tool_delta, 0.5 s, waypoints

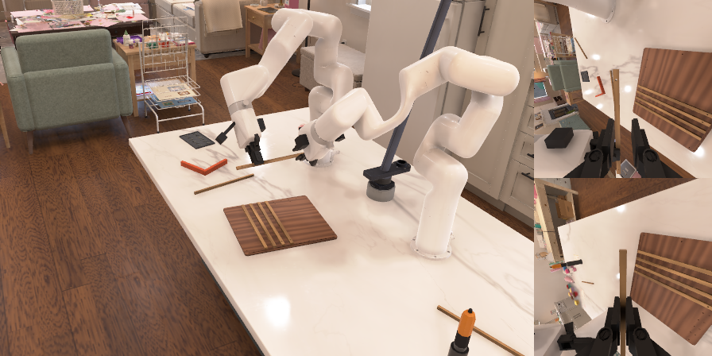R -15 732 1431, 32 72 -62, -33 70 64, 6. L 121 699 1415, -32 71 63, 32 70 -63, 22. Camera 1740, 1 49 87, 100 -2 0

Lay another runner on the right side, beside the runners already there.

R498496510501500500494 L500500500
